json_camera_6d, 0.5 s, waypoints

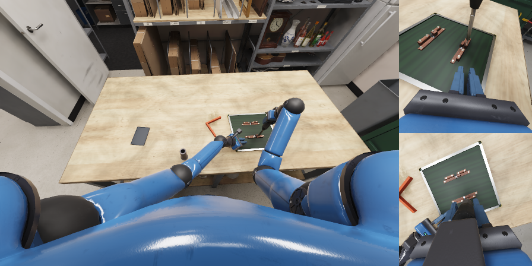R 405 -67 781, 4 20 98, 99 10 -6, 37. L 295 56 887, 79 3 61, 34 81 -48, 13. Base. Camera 829, 0 -52 -86
{"right": {"position": [0.405, -0.067, 0.781], "rotation": [0.106, -0.976, 0.192, 0.994, 0.096, -0.060], "gripper": 0.037}, "left": {"position": [0.295, 0.056, 0.887], "rotation": [0.502, -0.592, -0.631, 0.341, 0.805, -0.485], "gripper": 0.013}, "base": [0.000, 0.000, 0.000]}

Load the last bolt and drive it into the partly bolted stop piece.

{"right": {"position": [0.405, -0.068, 0.782], "rotation": [0.106, -0.976, 0.190, 0.993, 0.096, -0.063], "gripper": 0.027}, "left": {"position": [0.294, 0.057, 0.887], "rotation": [0.502, -0.592, -0.631, 0.341, 0.805, -0.485], "gripper": 0.013}, "base": [0.000, 0.000, 0.000]}
